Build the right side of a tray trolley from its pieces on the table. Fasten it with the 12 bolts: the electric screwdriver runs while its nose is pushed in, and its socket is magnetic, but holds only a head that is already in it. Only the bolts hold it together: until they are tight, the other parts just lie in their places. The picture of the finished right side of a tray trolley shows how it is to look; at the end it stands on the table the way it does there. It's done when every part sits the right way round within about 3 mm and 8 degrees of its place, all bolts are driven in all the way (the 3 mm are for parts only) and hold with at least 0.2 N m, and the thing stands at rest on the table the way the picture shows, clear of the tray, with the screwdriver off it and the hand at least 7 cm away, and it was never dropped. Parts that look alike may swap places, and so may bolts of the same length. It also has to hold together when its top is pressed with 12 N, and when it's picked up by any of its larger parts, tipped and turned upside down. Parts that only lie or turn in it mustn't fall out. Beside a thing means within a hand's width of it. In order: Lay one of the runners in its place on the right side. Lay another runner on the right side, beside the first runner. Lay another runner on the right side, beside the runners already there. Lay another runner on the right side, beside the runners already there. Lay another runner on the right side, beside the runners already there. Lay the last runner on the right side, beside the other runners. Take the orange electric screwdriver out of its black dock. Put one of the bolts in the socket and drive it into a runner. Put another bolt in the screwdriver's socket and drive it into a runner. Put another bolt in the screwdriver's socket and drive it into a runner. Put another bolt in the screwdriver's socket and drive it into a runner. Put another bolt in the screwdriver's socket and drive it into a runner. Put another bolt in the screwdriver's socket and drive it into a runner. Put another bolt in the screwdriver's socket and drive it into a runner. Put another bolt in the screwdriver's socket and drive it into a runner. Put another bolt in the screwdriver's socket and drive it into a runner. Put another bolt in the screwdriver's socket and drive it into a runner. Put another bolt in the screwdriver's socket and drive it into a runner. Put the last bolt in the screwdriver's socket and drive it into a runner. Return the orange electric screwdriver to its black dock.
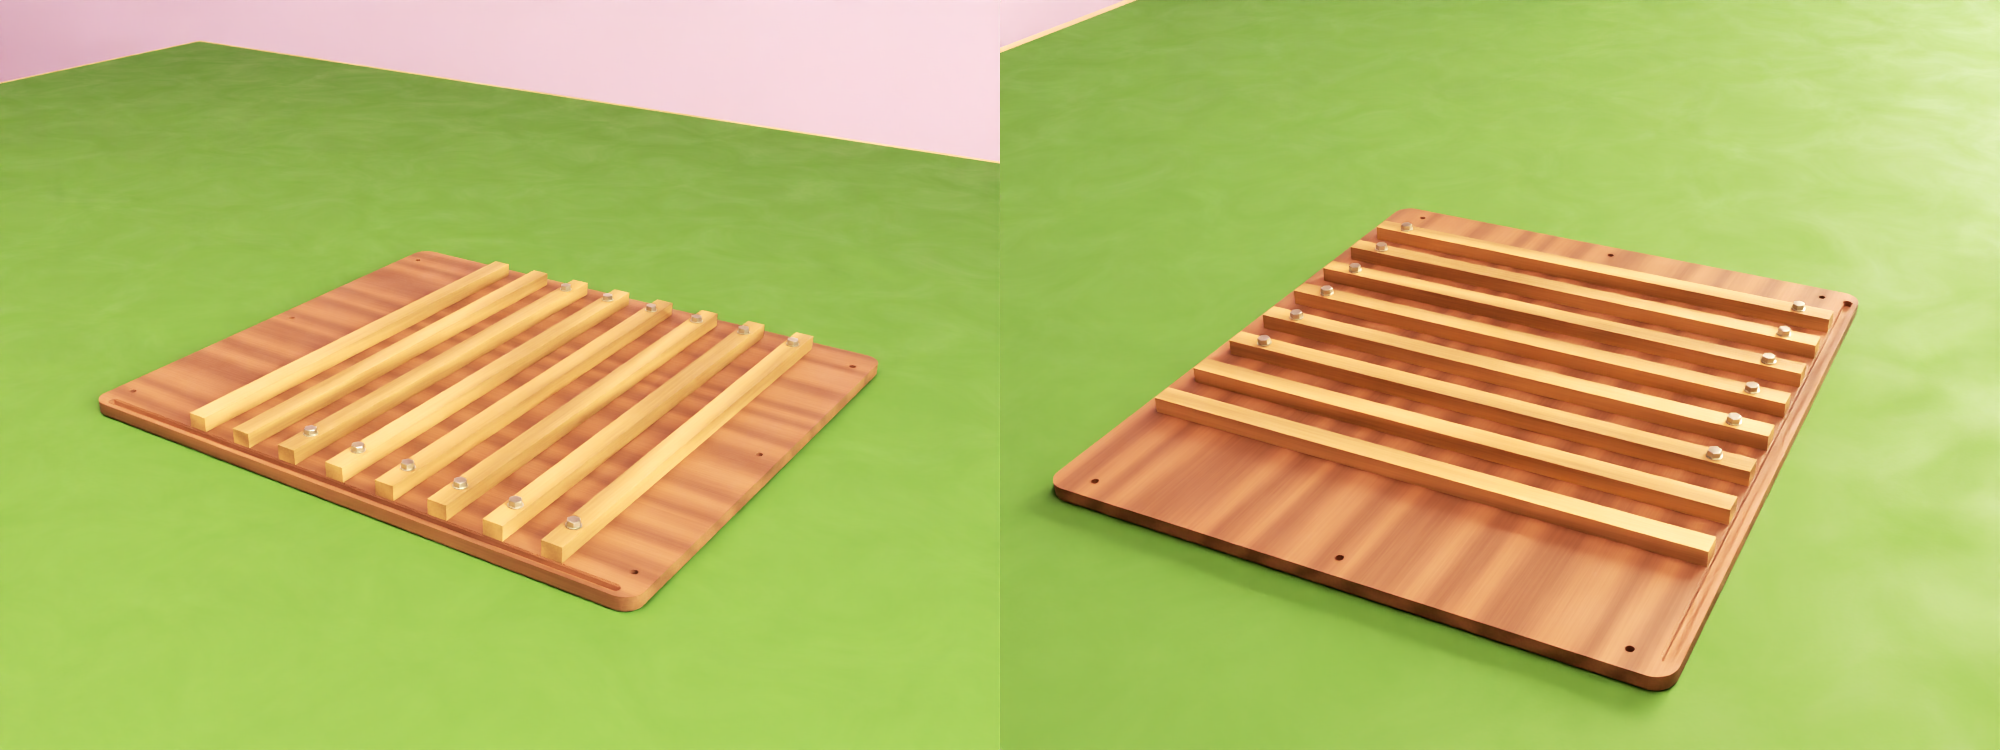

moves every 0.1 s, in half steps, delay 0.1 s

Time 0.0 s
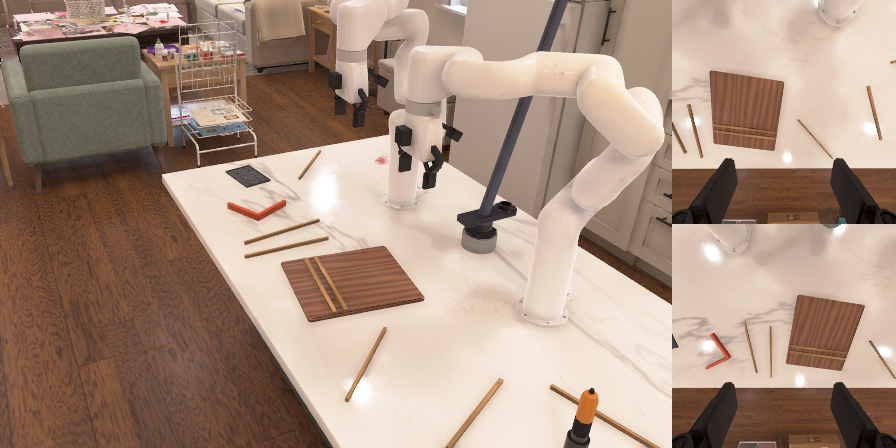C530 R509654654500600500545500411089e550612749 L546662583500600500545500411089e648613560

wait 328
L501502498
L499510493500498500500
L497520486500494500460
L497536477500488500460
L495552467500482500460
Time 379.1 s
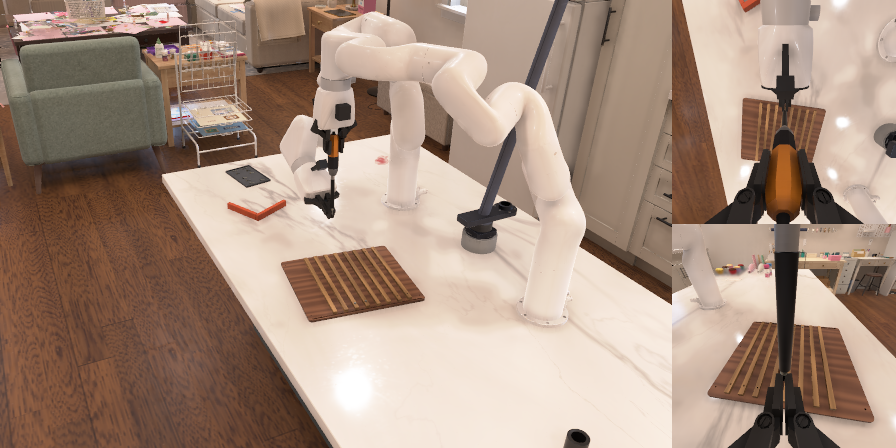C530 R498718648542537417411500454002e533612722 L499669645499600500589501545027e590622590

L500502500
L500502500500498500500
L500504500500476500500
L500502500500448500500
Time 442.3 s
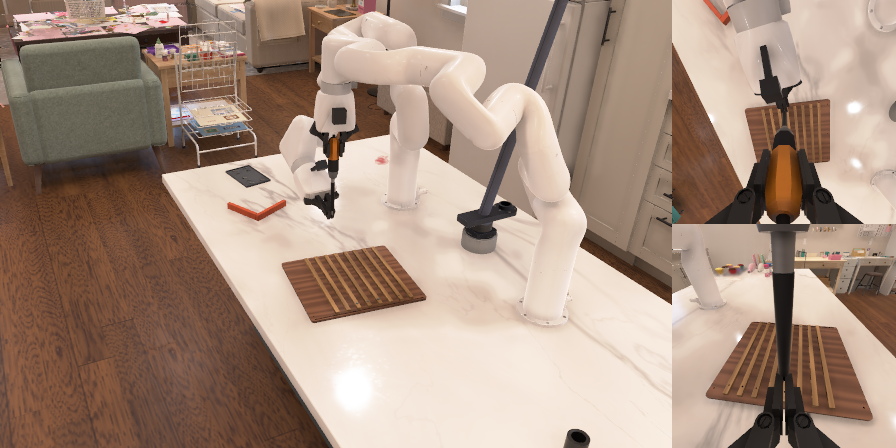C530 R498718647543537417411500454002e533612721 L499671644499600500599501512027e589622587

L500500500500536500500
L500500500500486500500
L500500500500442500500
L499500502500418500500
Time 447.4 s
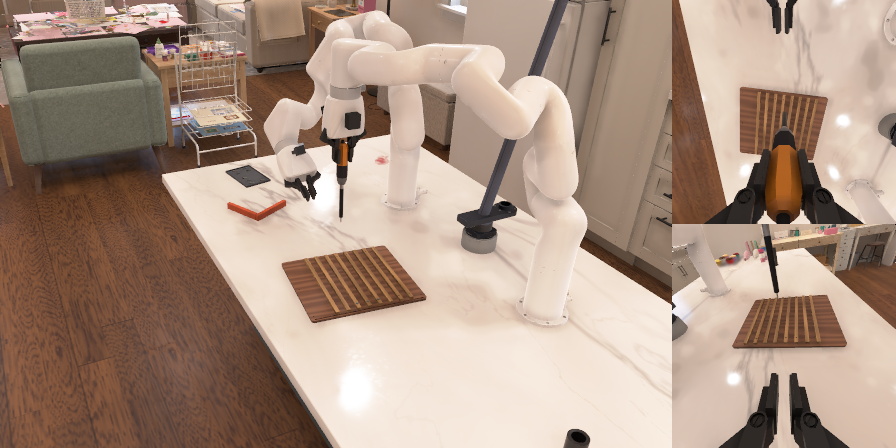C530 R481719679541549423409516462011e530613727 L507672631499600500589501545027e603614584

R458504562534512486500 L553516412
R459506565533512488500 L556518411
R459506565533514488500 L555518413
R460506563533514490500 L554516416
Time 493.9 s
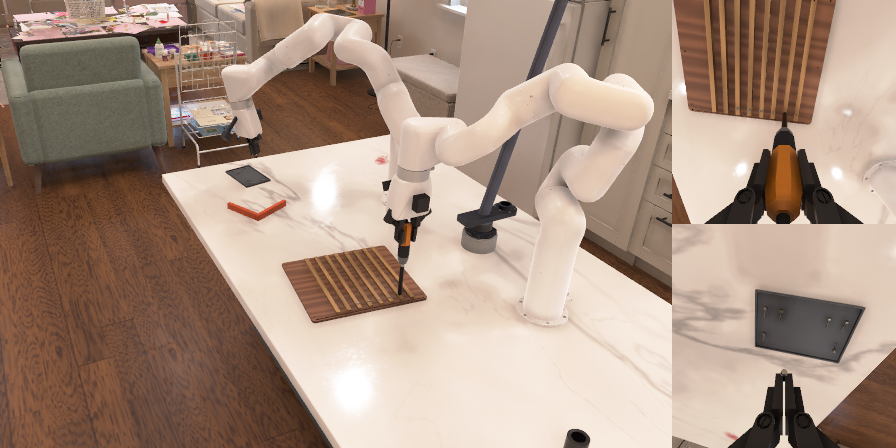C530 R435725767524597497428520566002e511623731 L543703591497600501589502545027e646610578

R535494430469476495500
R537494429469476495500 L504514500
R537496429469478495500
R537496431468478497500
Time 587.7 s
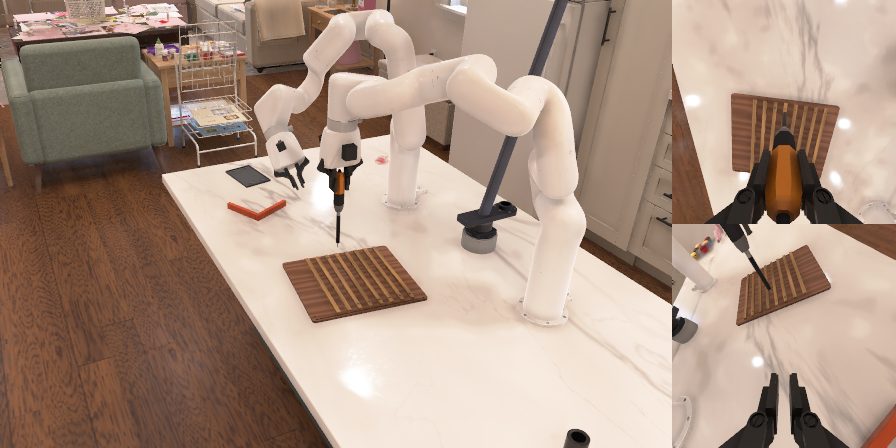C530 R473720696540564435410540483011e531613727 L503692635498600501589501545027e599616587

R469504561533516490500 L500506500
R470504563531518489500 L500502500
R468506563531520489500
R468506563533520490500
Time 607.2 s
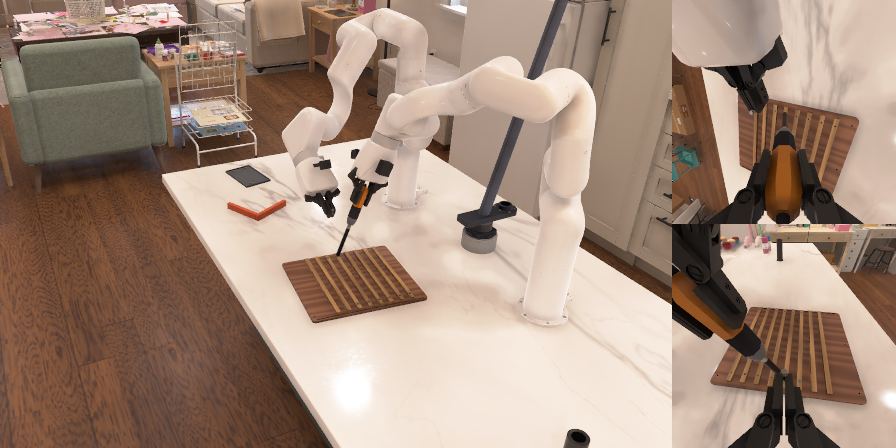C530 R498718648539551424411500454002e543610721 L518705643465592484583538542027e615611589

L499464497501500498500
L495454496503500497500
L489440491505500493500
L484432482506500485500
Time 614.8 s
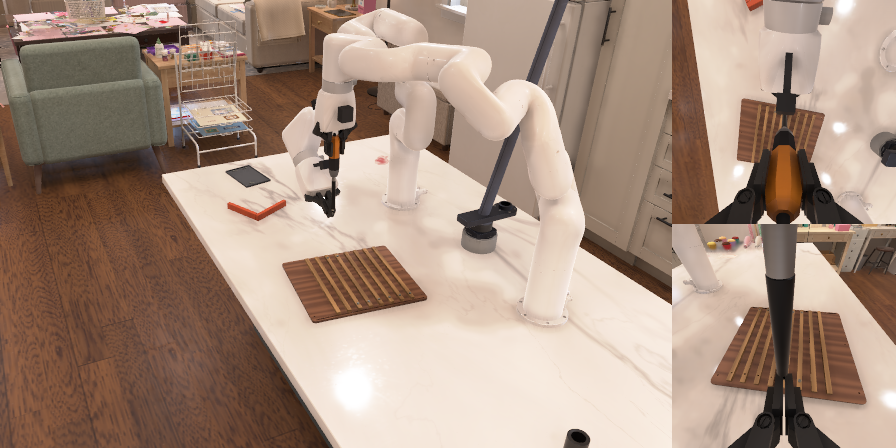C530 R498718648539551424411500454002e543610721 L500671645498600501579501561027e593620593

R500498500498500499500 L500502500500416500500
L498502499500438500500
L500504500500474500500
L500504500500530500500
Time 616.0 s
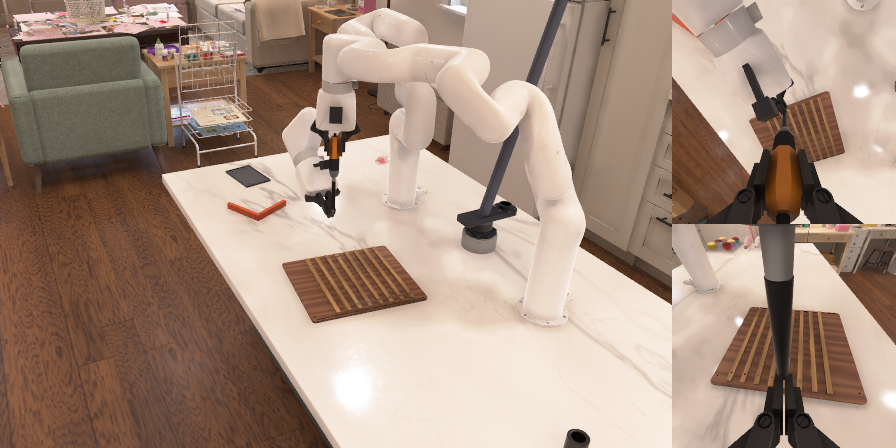C530 R498718648539551424411500454002e543610721 L500671645499600502599501490027e592621591

L500504500500478500500
L498504499501436498500
L498504499500414500500
L498504499500412500500
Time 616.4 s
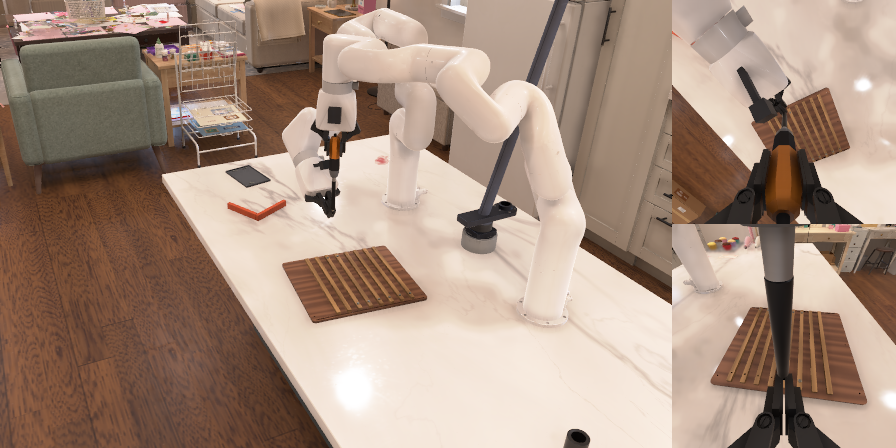C530 R498718648540551424411500454002e543610721 L500671645499600502600501498027e592621591

L500502500500430500500
L500506500500464500500
L502506501500488500500
L500504500
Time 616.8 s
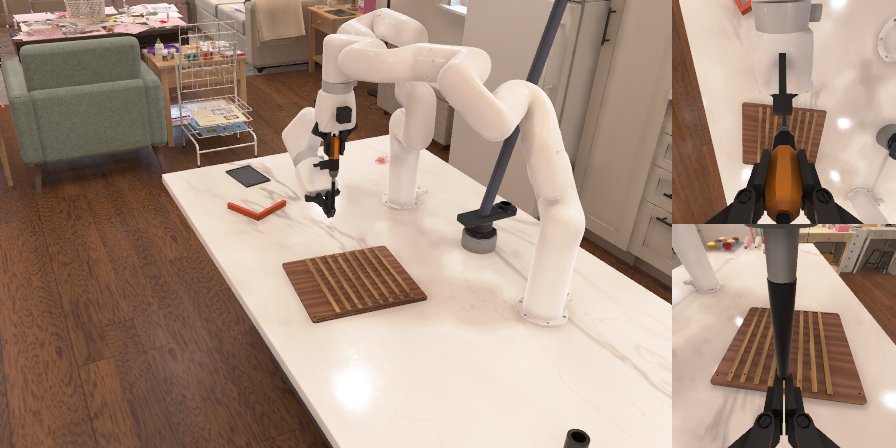C530 R498718648539551424411500454002e543610721 L500671645498600501590501544027e593620592

L498502499
L498502499
hold
hold
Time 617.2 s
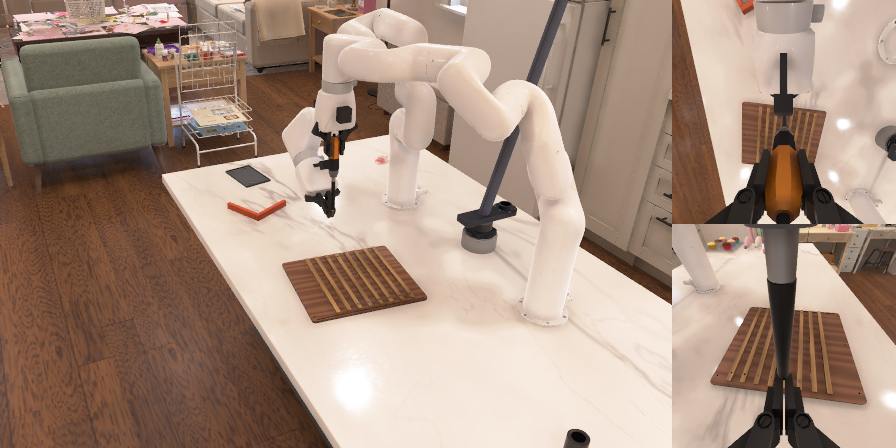C530 R498718648539551424411500454002e543610721 L500671645498600501589501545027e592620592

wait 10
L500500500
L500496500
L499492497
L499490497
L499490497
L500490500
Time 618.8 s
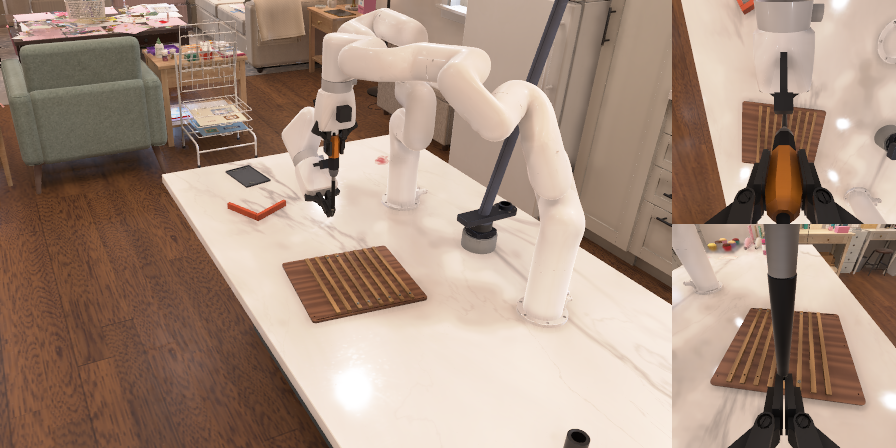C530 R498717648539551423411500454002e543610721 L499670645498600501589501545027e592621592

hold
hold
hold
hold
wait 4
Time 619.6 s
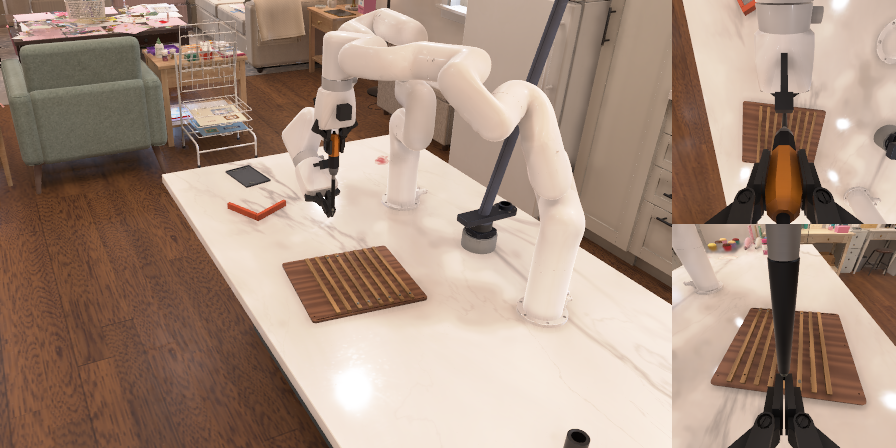C530 R498718648540551423411500454002e543610721 L500669645498600501589501545027e592621592

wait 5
L500500500
L500502500
L500504500
L500504500
L500504500
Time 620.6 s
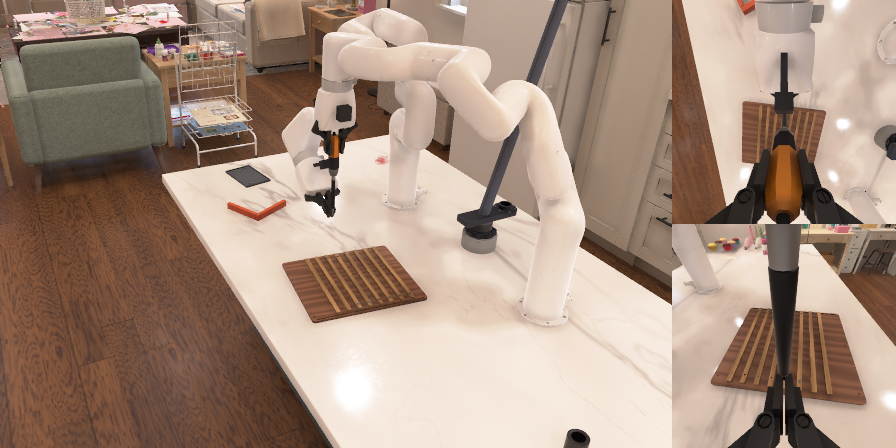C530 R498718648540551423411500454002e543610721 L500670645498600501589501545027e592621592

hold
L500500500
L500500500500498500500
L500502500500476500500
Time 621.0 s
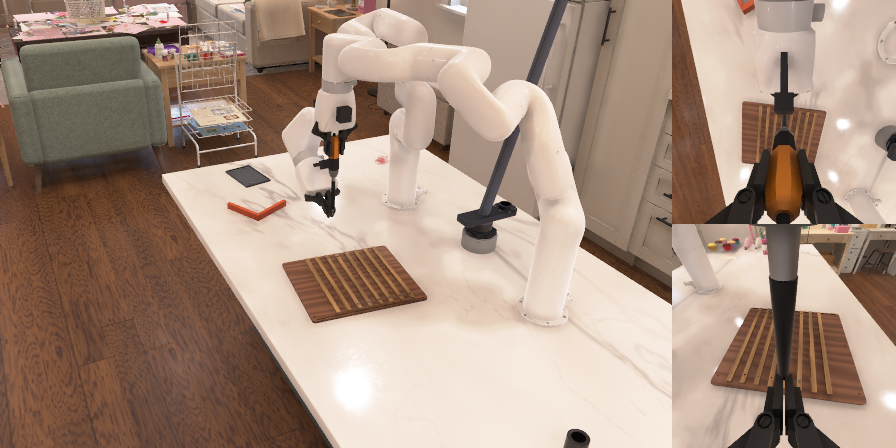C530 R498718648540551423411500454002e543610721 L500671645498600501589501545027e592620592

L500500500500448500500
L500500500500424500500
L500502500500412500500
L500500500500424500500
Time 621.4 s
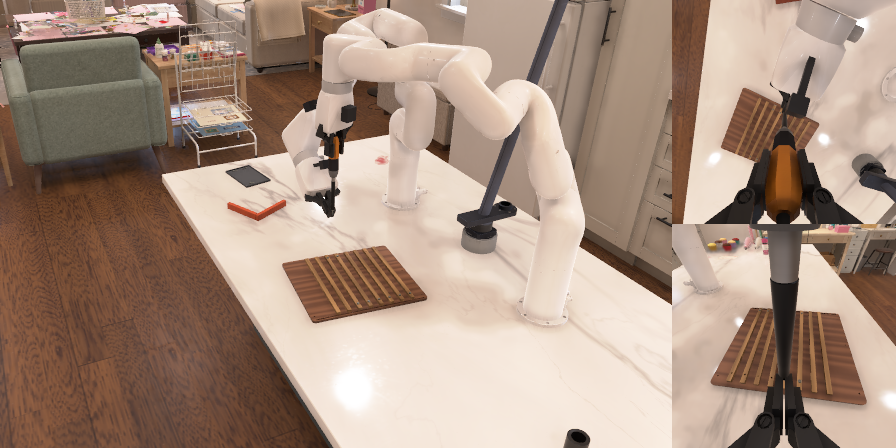C530 R498718648540551423411500454002e542610721 L499671645497600500556501583027e593620593

L500500500500450500500
L502498501500502500500
L502498501500556500500
L502500501500592500500
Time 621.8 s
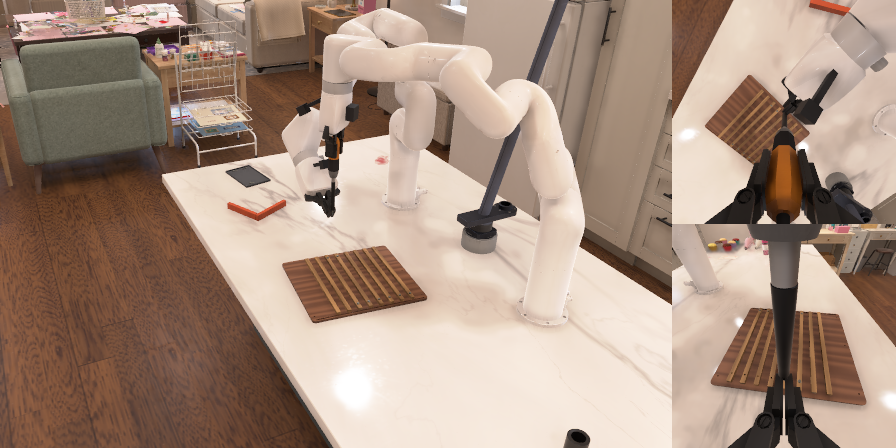C530 R498717648540551423411500454002e543610721 L500671645497600500547502588027e593620593

L500500500501608498500
L502500501501612498500
L502500501501616498500
L503500499500606500500
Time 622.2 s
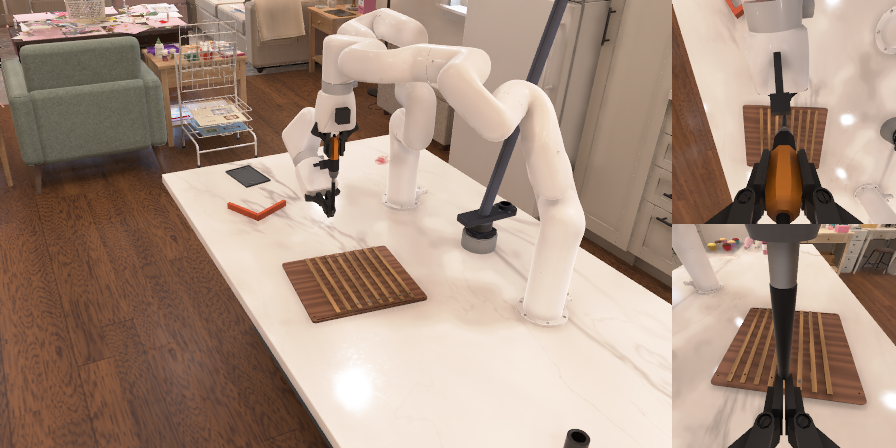C530 R498718648540551423411500454002e543610721 L500671645498600502598501518027e592620591

L501500498501594498500
L501500498501548498500
L500500500501502498500
L500500500498454499500
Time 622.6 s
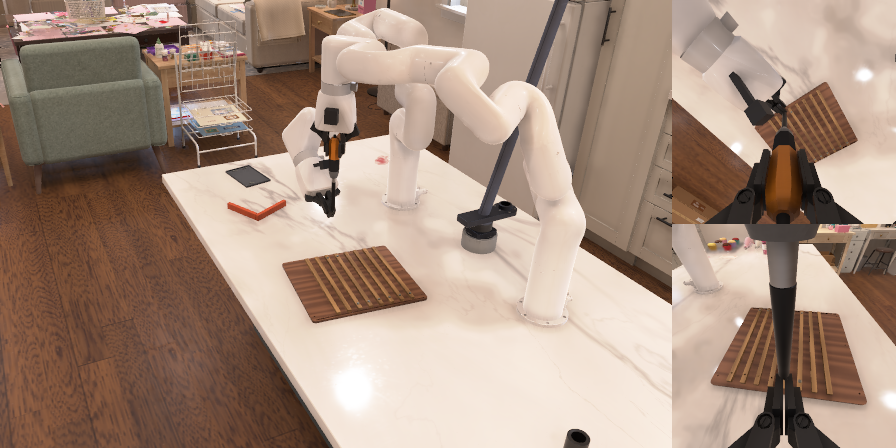C530 R498718648540551423411500454001e543610721 L500671645499600503597501477027e591621590

L500500500498422499500
L500500500500412500500
L500500500500420500500
L502502501500448500500
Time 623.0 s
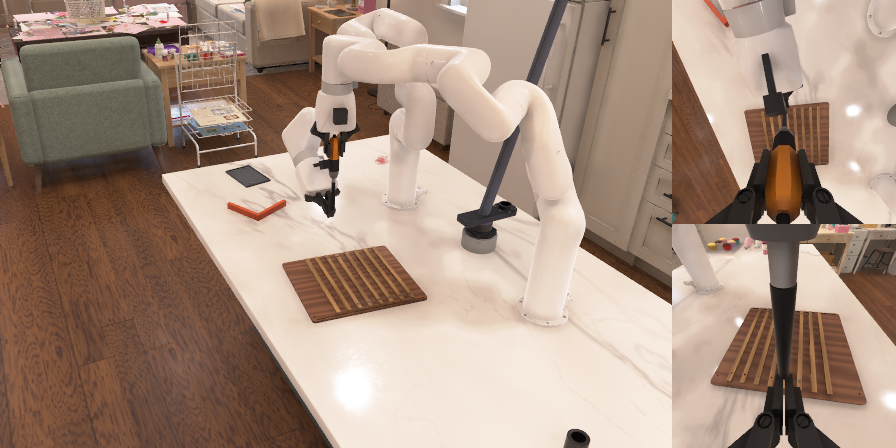C530 R498718648540551423411500454002e542610721 L500671645498600501593501537027e593620591

hold
L500502500
L498500499499500497500
hold
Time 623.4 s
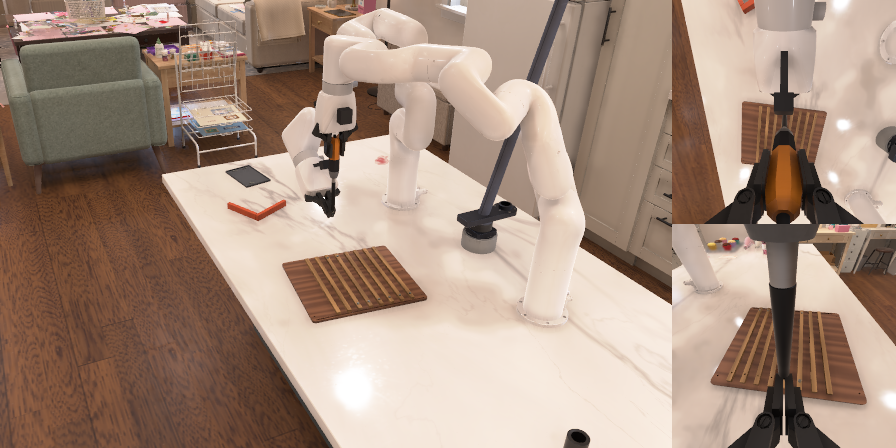C530 R498718648539551423411500454002e542610721 L500671645498600501589501546027e593620591

hold
hold
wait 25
R500500500500500500514
R500500500500500500505
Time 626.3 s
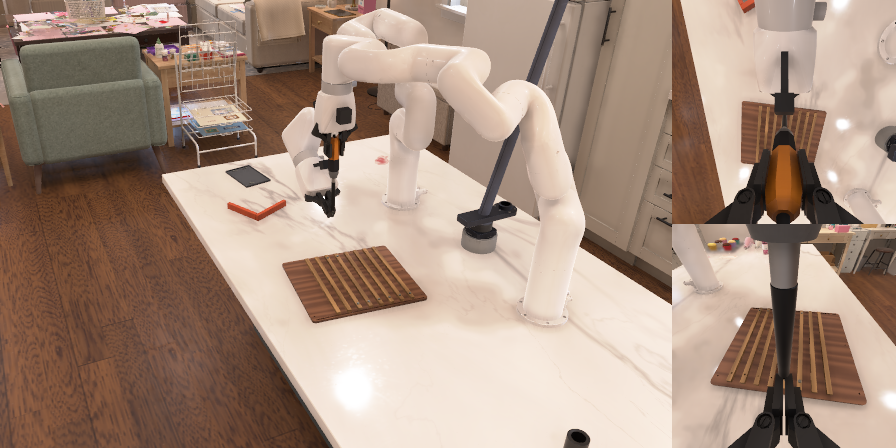C530 R498718648540551423411500454002e543610721 L500671645498600501589501546027e592620592

hold
hold
R499500502 L499494502
hold
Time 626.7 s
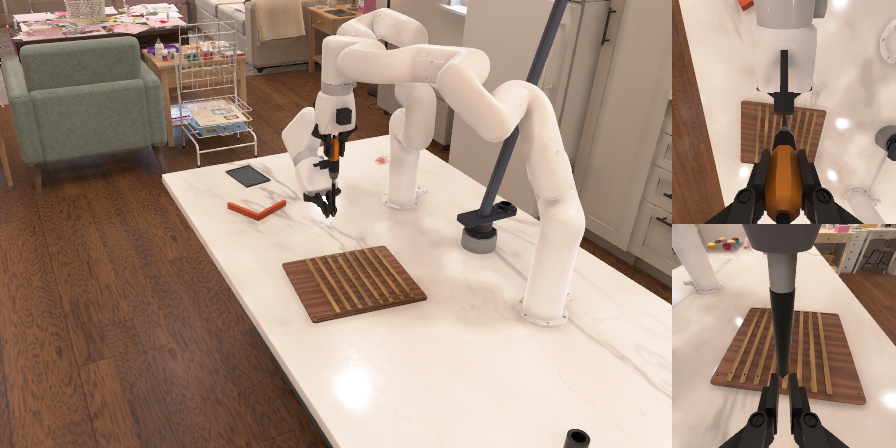C530 R498718648540551423411500454011e543610721 L500672645499600501589501546027e592621592

R495500507
R489500521 L500496500
R479500539
R472500555 L500494500
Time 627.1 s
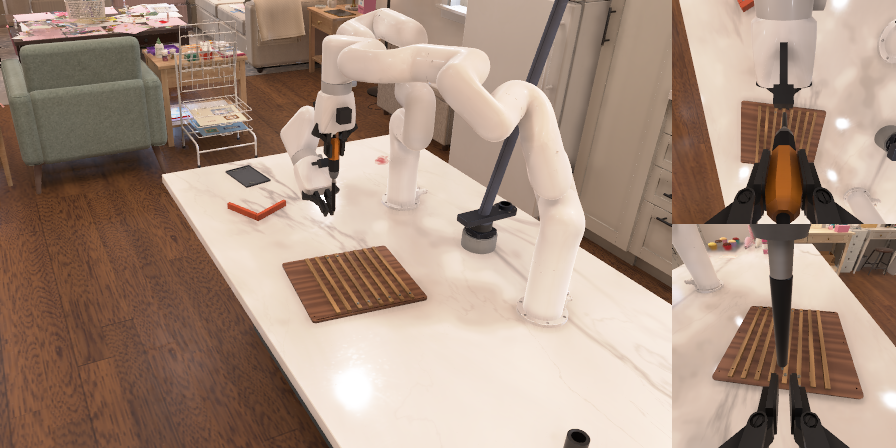C530 R495718653539551423411500454011e542610722 L500671645499600501589501546027e592621592

R466502568503500499500 L501494498
R458502578508502497500 L506496496
R454502580513504495500 L515506491
R452502580519508491500 L523520486
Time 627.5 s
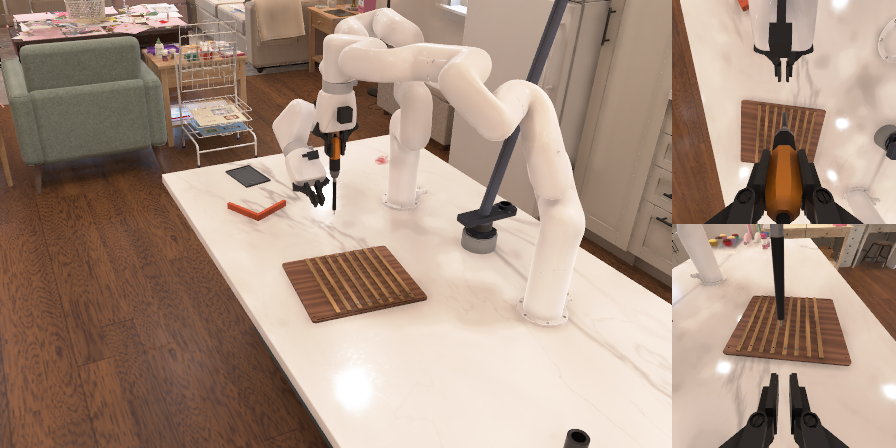C530 R488718666539553425410503456011e540610723 L501671644499600501589501546027e593620592

R452504575524510489500 L530536480
R450504574529514489500 L533550475
R454504571532514488500 L533558475
R451504573533516488500 L528562480500500500500
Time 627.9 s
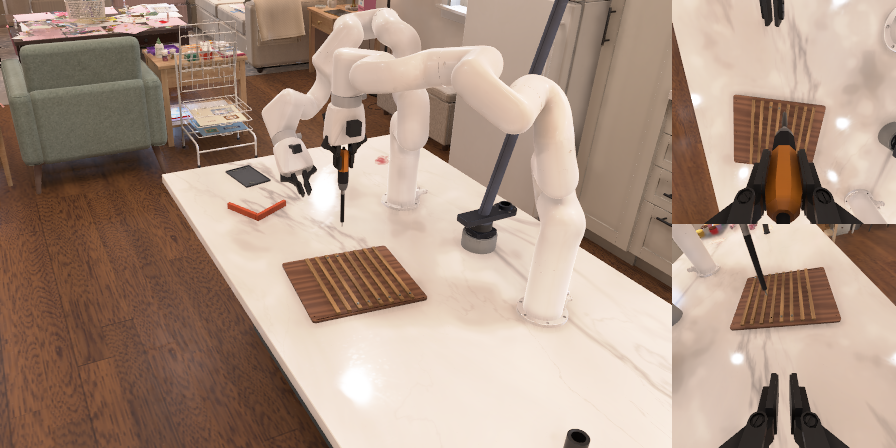C530 R477719685537565434407520468011e536611726 L508682639499600501589501546027e602615588

R453504569533516490500 L520554489
R451506573534518491500 L511548496
R453506569533518490500 L503536497
R452504571532518492500 L501524498
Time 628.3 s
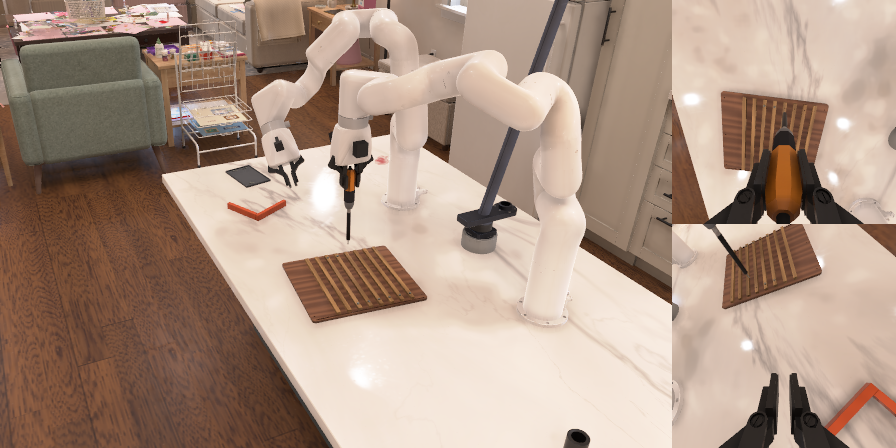C530 R466720700534577446406533487011e533612726 L510692638499600501589501545027e604614587

R452502571531520494500 L500514500
R451502573531522494500
R451504573531522494500
R451504573532520496500
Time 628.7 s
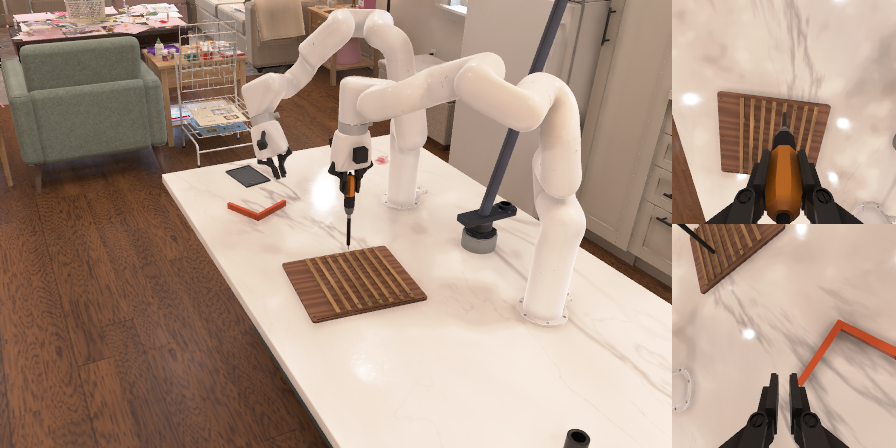C530 R457720714531585458407537507011e530613727 L511694638499600501589501545027e604614587

R452504571531522498500
R453502567529522497500
R454502567530522500500
R449502567530524500500
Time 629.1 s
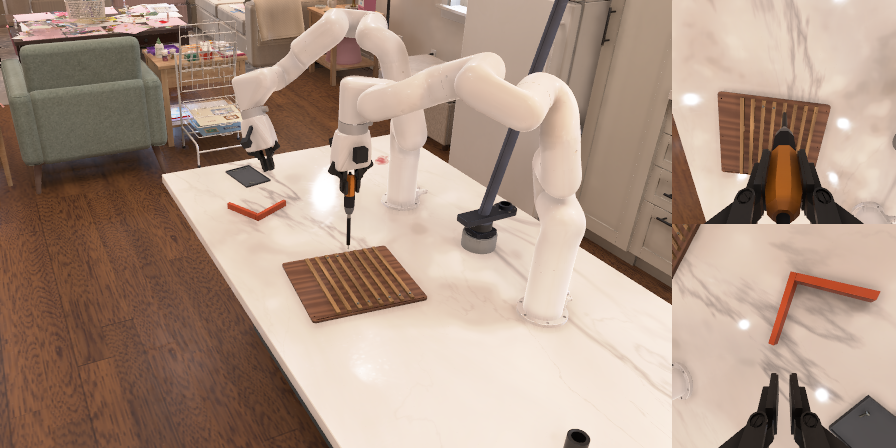C530 R447721729528592473412535530011e524615727 L510694638498600501589501545027e604614587

R447502571530524502500
R450504574530524502500
R453504573529524504500
R453504573528526506500
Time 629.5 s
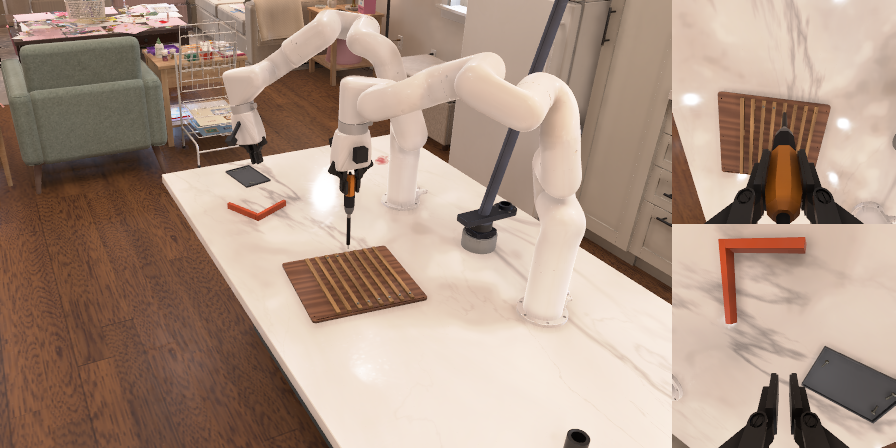C530 R436722744523597489419525552011e518619727 L510694638498600501589501545027e604614587

R451504573528526506500
R452504571527524507500
R455506570527524507500
R455506574526524509500e467528490
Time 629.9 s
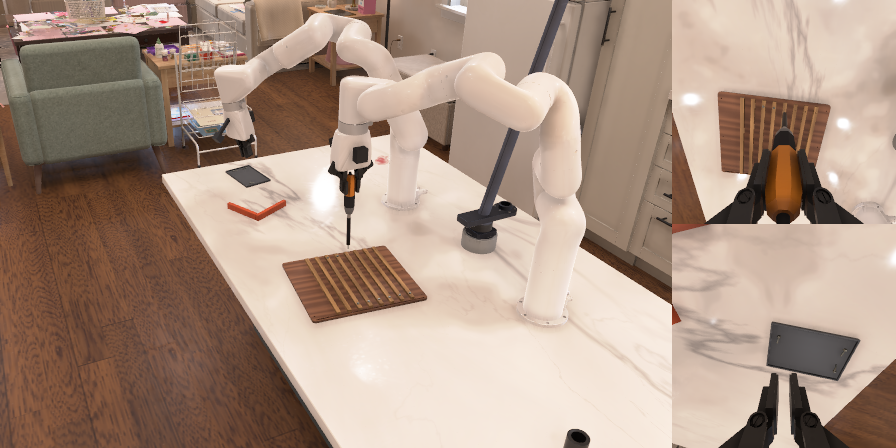C530 R426723760518598505430510571011e511623727 L510694638498600501589501545027e604614587

R456510566525522509500
R462516553522520510500
R468524543518516508500
R479528528511510505500
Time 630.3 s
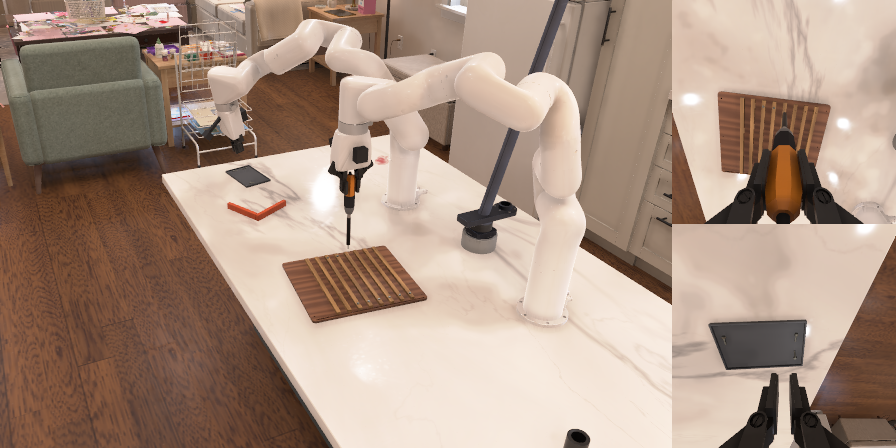C530 R416726775514597520444491582011e502631726 L510694638498600501589501545027e604614587

R488528517507504503500
R495522511
R499514502501500503500
hold
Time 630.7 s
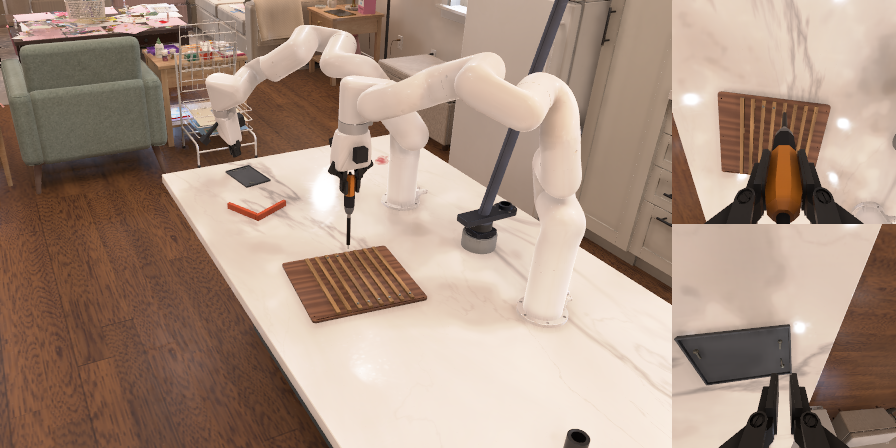C530 R415730777513596523445488583011e500634726 L510694638498600501589501545027e604614587

R501502498
R500500500500500500500
hold
R500500500
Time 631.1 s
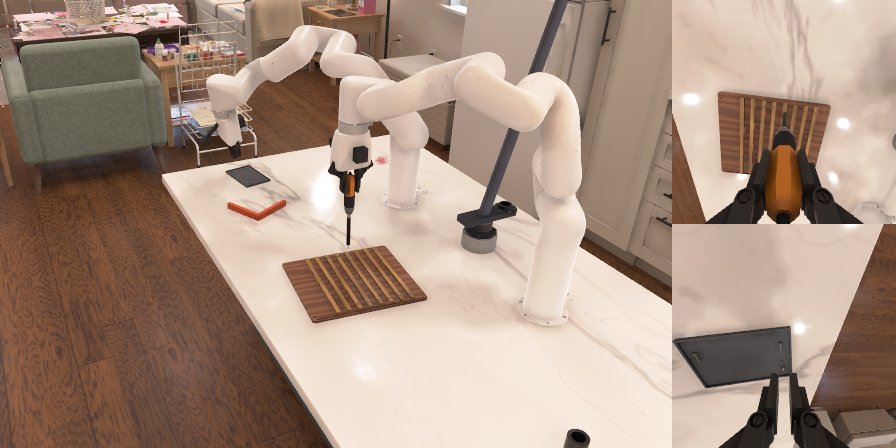C530 R415731777513597523446488583011e500634726 L510694638498600501589501545027e604614587

hold
hold
R500500500
hold
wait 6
